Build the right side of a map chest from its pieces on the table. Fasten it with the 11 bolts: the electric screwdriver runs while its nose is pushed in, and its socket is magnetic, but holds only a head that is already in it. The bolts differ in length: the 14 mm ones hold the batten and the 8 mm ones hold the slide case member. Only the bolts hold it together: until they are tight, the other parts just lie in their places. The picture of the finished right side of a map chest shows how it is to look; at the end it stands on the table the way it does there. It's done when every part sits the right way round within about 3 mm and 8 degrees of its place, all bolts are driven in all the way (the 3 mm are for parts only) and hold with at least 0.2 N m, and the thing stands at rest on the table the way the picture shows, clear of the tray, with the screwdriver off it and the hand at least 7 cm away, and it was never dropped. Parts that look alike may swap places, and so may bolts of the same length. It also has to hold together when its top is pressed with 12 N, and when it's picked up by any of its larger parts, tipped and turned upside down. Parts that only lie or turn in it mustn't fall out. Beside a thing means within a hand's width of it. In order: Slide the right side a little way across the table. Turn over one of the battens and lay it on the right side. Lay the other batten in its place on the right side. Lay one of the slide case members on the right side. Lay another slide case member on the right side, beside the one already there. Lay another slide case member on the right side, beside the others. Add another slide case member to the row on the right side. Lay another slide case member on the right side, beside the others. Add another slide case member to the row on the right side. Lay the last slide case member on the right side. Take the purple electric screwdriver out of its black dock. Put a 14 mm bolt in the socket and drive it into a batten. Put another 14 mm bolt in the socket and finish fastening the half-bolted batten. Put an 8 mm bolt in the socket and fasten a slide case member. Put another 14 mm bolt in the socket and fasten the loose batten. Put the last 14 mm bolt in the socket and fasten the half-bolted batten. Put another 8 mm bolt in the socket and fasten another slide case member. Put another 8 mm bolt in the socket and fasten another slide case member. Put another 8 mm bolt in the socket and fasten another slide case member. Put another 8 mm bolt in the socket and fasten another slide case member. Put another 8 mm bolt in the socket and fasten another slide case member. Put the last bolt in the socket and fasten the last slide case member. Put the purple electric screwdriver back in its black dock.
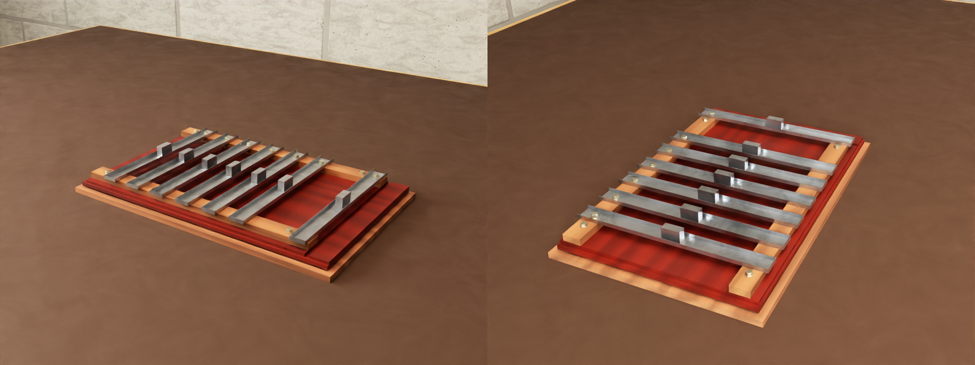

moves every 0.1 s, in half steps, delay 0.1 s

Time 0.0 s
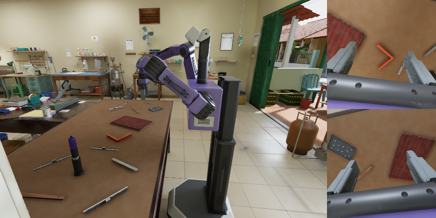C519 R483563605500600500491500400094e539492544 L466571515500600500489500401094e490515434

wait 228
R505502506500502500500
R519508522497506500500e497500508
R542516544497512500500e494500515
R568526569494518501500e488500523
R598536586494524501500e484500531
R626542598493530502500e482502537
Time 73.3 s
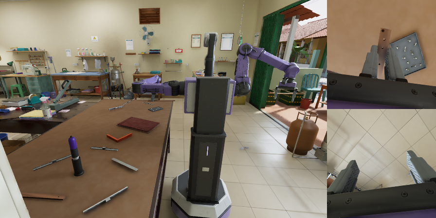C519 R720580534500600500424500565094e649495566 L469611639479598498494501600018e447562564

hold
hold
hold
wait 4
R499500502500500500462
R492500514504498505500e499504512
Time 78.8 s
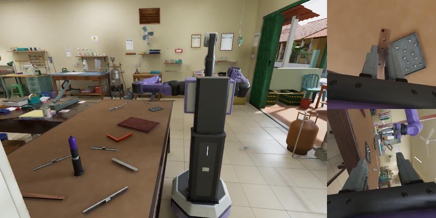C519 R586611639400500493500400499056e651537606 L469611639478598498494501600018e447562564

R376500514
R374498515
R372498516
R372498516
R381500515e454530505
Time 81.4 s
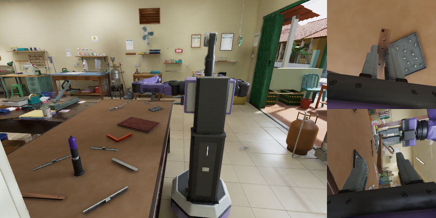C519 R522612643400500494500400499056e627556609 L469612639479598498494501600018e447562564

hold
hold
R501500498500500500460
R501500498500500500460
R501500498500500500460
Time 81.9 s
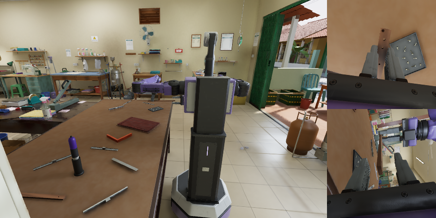C519 R522612643400500494500400499033e627557609 L469611639479598498494501600018e447561564

R500500500500500500482
hold
hold
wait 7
L500500500500500500540
L500500500500500500540
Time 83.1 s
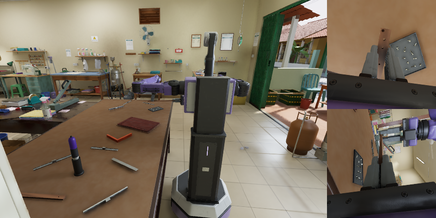C519 R522612643400500494500400499007e627557609 L469611639478598498494501600018e447561564

L500500500500500500540
L500500500500500500514
hold
hold
hold
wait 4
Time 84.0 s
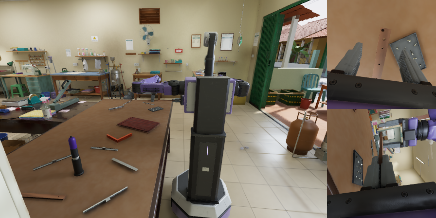C519 R522612643400500494500400499007e627557609 L469612639478598498494501600072e447561564

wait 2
R500500500493500500500
R501498498481500498500
R501498498457500497500
R501498498432500497500
R500498500411500495500
R500500500396500494500
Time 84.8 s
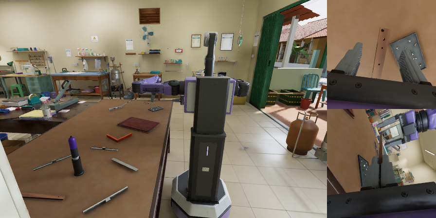C519 R522612643400500494498403526007e628557609 L469612639478598498494501600072e447561564

R500498500386500494500
R500500500384500495500e500502500
R502498501382500493500 Le500506500
R500500500382500493500
R500500500380500492500 L501500498
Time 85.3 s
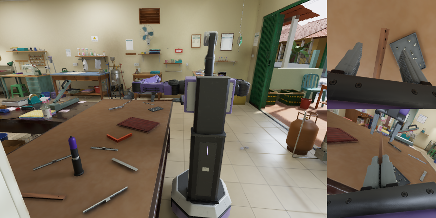C519 R522612643400500493494453588007e629558609 L469612639478598498495501600072e447561564

R499498502381500495500e500500500
R500498500382500493500 Le500500500
R500500500382500493500
R500504497380500492500
R500498500381500495500e502498501
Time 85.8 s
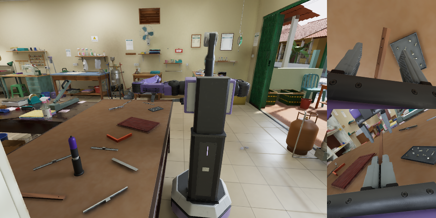C519 R522613643400500493493538592007e629559609 L469612638478598498494501600072e447562564

R501498498382500493500 Le500498500
R503498500382500493500
R501502498388500493500
R500498500399500494500e500498500
R500500500424500495500
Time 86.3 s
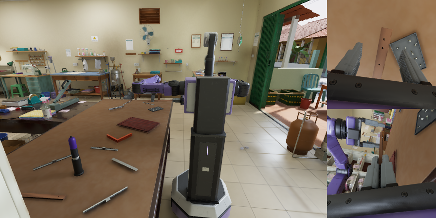C519 R522612642400499493497595532007e630559609 L469611639478598498494501600072e447562564

R501500498448500496500
R500498500471500498500
hold
hold
hold
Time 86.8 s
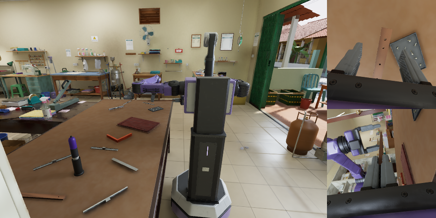C519 R522612642400499493499600501007e630559609 L469611639478598498494501600072e447562564

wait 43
L502498501
L500498503
L499496502500500500460
L499498502500502500460
L500498500500502500460
L500500500500500500466
hold
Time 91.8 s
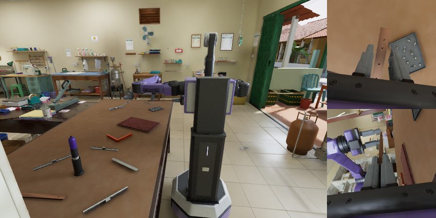C519 R522612642400499493499600502007e630559609 L469611639478598498495501600028e447562564

hold
hold
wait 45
R500500500499500502533
hold
hold
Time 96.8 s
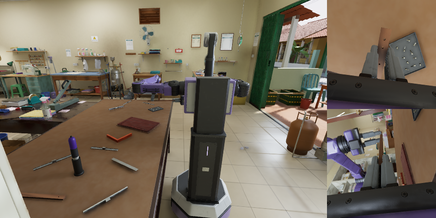C519 R522612642400499493499600501021e630559609 L469611639478598498495501600018e447562564

hold
R503500500
R510500500
R520500500
R534500501
R549500502
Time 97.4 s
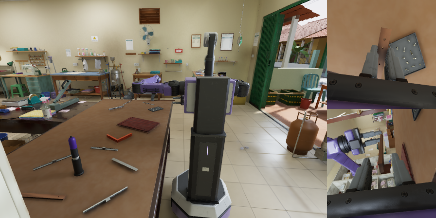C519 R523612642400499493499600501040e631559610 L469611639478598498495501600018e447562564

R566498499502496497500
R579498495503488492500
R595494484508472486500e535450497
R608492474513456480500
R619488462519438472500
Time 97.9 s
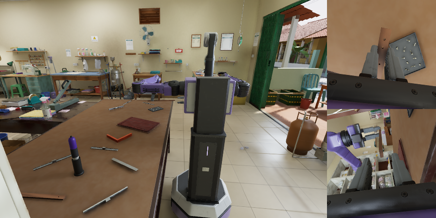C519 R537612642401502488502600503040e639554610 L469611639478598498495501600018e447562564

R631490453525426467540
R639490452529420465540e498446486
R642490455534418468540
R641488459537418471522
R640486461541418476500
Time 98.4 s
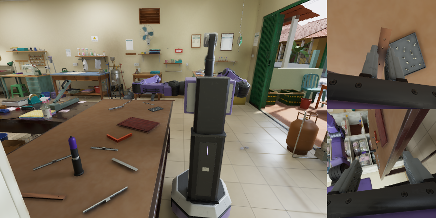C519 R564609634421528446516595526081e642541607 L469611639478598498495501600018e447563564

R639486462544420481500
R640490461544420488500
R642492465545420494500
R641494469544422498500
R642492472545422504500
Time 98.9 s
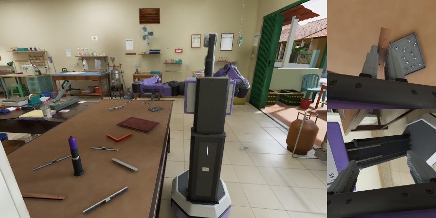C519 R593607626463557427502579561094e642529602 L469611639478598498495501600018e447563564

R641492473543424510500
R641490473542424514500
R638490474540426520500
R635490471536426525500
R632494472533426530500
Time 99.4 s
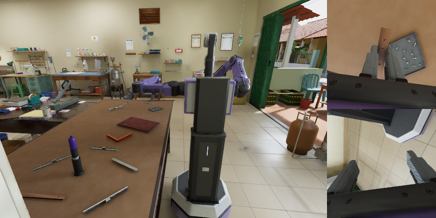C519 R621605621495578438460555573094e650513591 L469611639478598498495501600018e447563564

R629494472527428533500e615472424
R628494474523428535500
R625496474518430539500
R623498473514432541500e627530418
R616500472508436539500
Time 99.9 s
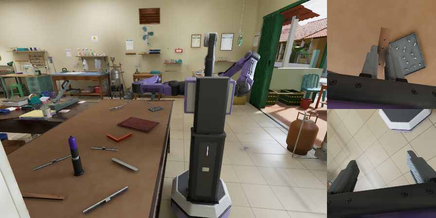C519 R648604615501589455417526549094e674508575 L469611639478598498495501600018e447562564

R608502474505442534500e602550429
R584502478502454527500
R559502485501466518500
R533500493
hold
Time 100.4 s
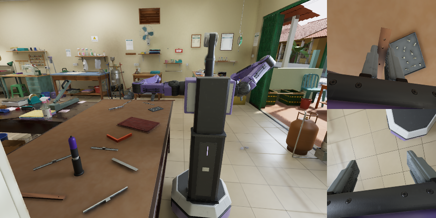C519 R668604610496591458401502513094e694517561 L469611639478598498495501600018e447562564

hold
R501500498
hold
hold
hold
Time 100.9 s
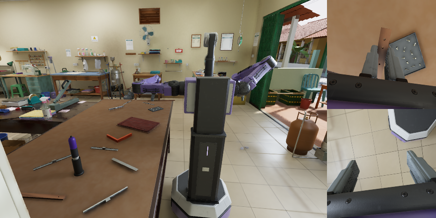C519 R670604610496591458400501510094e695517560 L469611639478598498495501600018e447562564

hold
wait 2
B497500500
B487500500
B474500501
L499496492 B461500501
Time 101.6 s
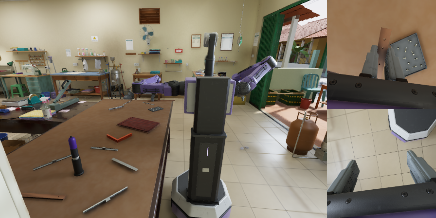C519 R670604608496590457401501510094e695517558 L469612637478598498495501600018e447562562

R498496493502498501500 B451500501
L498496493 B442500501
B435500502
L498500499 B431500502
R498498499 L498498496 B430500502
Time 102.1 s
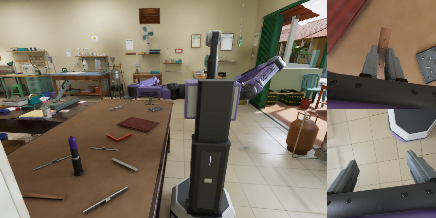C519 R667604581496590458400500509094e692518534 L465611609478598498494501600018e444562537

B433500502
B438500502
B446500502
L502502504 B455500501
R502502501 L502502504 B467500501
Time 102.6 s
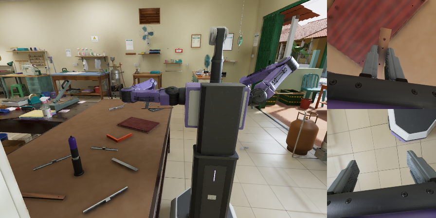C519 R663603550497591458400500508094e688517503 L461611576478598498494500600018e441562503

L504502505 B480500500
R503502502
hold
hold
hold
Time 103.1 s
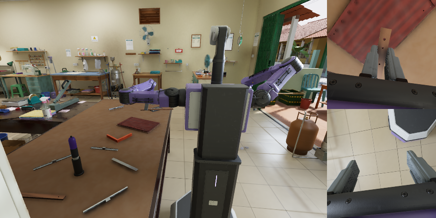C519 R662604543497591458400500508094e687518493 L461611570478598498494501600018e440562494

R499498494500502500500
L501498498
R500500500
hold
hold
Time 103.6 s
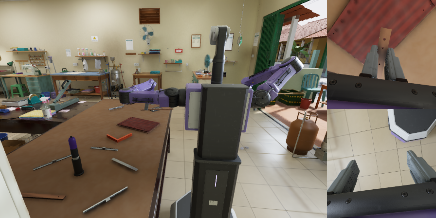C519 R662604543496591458400500509094e687517493 L461611570478598498494501600018e440562494

hold
hold
hold
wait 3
L500500497500506500500
L501500496500514500500
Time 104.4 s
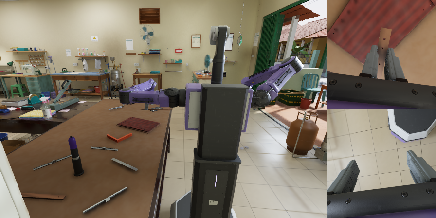C519 R662604543496591458400500509094e687517493 L461611570478598498494501600018e440562495

L500500493500530500500
L499500492500544500500
L498500489500556500500
L498502486500564500500
L498502486500568500500
